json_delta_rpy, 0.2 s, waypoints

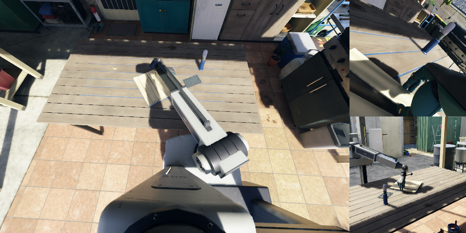R 730 242 28, 0 1 -100, 47 -89 -1, 32, tips 15 23 122, 23 68 123, 7 71 123, -8 28 66, -16 30 58. Base. Camera 10 174 884, 36 1 -93, 3 -100 0

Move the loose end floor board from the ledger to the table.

{"arm": {"position": {"x": -0.6, "y": 0.7, "z": 1.5}, "grip": 0.09, "thumb": {"thumb_x": 0.9, "thumb_y": 12.0, "thumb_z": -2.7}, "index": {"index_x": -0.4, "index_y": -5.1, "index_z": -0.6}, "middle": {"middle_x": -0.5, "middle_y": -6.3, "middle_z": -1.9}, "ring": {"ring_x": 0.0, "ring_y": 0.7, "ring_z": -2.0}, "little": {"little_x": 0.0, "little_y": 0.9, "little_z": -0.6}}, "base": {"forward": 0.0, "left": 0.1, "turn_left": 0.0}}
